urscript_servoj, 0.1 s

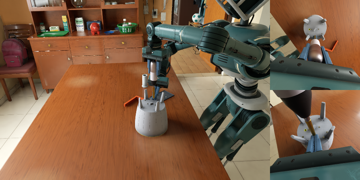R joints 66 28 -83 103 -122 40 12, 473 75 157, 31 71 -63, 92 -39 1, 2. L joints 116 24 -106 88 -66 87 112, 479 87 314, -1 0 -100, 80 -61 0, 36. Torso joints 395. Base. Camera 595 1004 716, -2 -88 -48, -100 3 -3
servoj([1.1433, 0.4830, -1.4528, 1.8022, -2.1238, 0.6963, 0.2026]) # right
rq_move(251) # right
servoj([2.0229, 0.4198, -1.8478, 1.5335, -1.1469, 1.5147, 1.9619]) # left
rq_move(172) # left
set_torso([0.395])
set_base([0.000, 0.000, 0.0000])

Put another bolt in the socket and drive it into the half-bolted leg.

servoj([1.1416, 0.4812, -1.4571, 1.7980, -2.1239, 0.7008, 0.2024]) # right
rq_move(255) # right
servoj([2.0241, 0.4198, -1.8463, 1.5323, -1.1460, 1.5172, 1.9614]) # left
rq_move(254) # left
set_base([0.000, 0.000, 0.0001])
